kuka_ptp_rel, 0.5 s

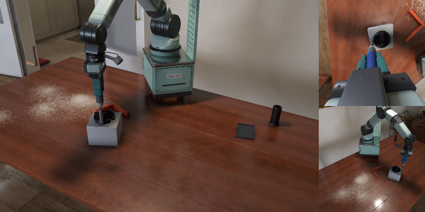R joints -43 40 7 86 -6 55 69, 370 373 257, 0 0 -100, -30 -96 0, 30. Camera 419 1519 820, -21 -85 -49, -97 24 1

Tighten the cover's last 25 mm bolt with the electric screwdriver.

PTP_REL {A1 -0.05, A2 0.53, A3 -0.08, A4 0.30, A5 -0.06, A6 -0.82, A7 0.05}
GRIP(0.0)
